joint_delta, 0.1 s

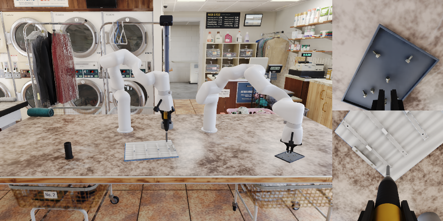R joints 116 -16 -67 128 -8 60 90, 337 -6 204, -11 8 -99, -57 -82 0, 36. L joints -27 38 -15 95 2 51 -71, 499 724 52, -12 7 -99, -50 -86 0, 8. Camera 1715 -6 627, -96 0 -27, 0 100 0

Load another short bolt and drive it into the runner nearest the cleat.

R500502498504502493498465 L500500500500500500500501
